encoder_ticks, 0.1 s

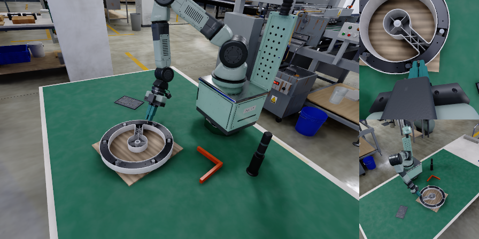R joints 49 54 14 136 -42 -28 -30, 353 -151 60, 48 24 -84, 48 -88 2, 6. Camera 659 572 616, -45 -68 -58, -85 52 6
2606,2658,2210,3596,1569,1730,1709,6

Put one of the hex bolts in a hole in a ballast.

2607,2652,2211,3599,1568,1732,1710,0
